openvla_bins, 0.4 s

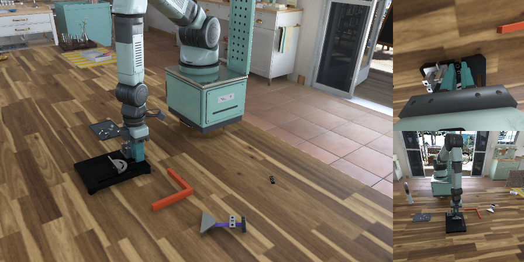R -194 83 1056, -1 88 47, 57 39 -72, 16. Camera 613, 1 -88 -47

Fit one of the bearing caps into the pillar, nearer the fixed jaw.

128 128 128 128 128 128 0
